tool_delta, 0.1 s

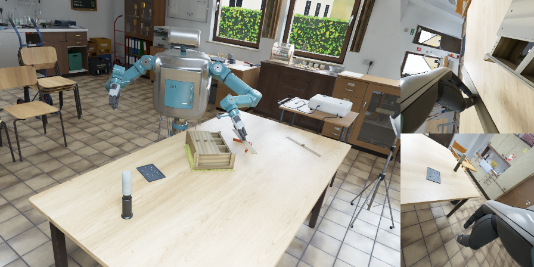R -458 631 1713, 1 100 0, -13 0 -99, 10, tips 15 29 124, 15 64 125, 6 44 74. L 317 684 1540, 50 86 8, -23 5 97, 0, tips 16 -38 124, 17 -56 125, 7 -45 63. Base. Camera 841, 4 40 91, 100 -10 0

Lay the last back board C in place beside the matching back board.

R500500500500500500499t500500500i500500500m500500499 L539524475501500503501t501491497i501509497m500500500 B500500500
